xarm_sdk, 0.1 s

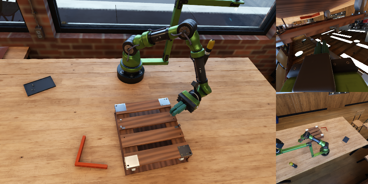R 386 155 123, 52 -85 -8, 85 52 0, 6. Camera 837 -120 778, -66 14 -74, 12 99 8
arm.set_servo_cartesian([385.7, 155.4, 123.5, -179.4, 85.5, 122.0])
arm.set_gripper_position(54)

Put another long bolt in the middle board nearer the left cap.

arm.set_servo_cartesian([385.4, 171.3, 117.4, -176.9, 87.7, 129.0])
arm.set_gripper_position(0)
